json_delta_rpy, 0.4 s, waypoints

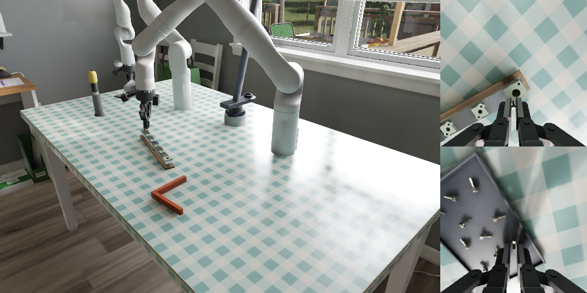R 133 -743 788, 0 0 -100, -31 -95 0, 8. L 383 -124 829, 5 -6 -100, -68 -73 2, 5. Camera 980 1032 1339, -59 -68 -44, -76 65 -1

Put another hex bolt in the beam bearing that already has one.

{"right": {"position": {"x": -0.1, "y": 0.1, "z": -2.0}, "grip": 0.11}, "left": {"position": {"x": 6.5, "y": -3.8, "z": -3.5}, "rotation": {"roll": 7.1, "pitch": 8.0, "yaw": 0.5}, "grip": 0.00}}
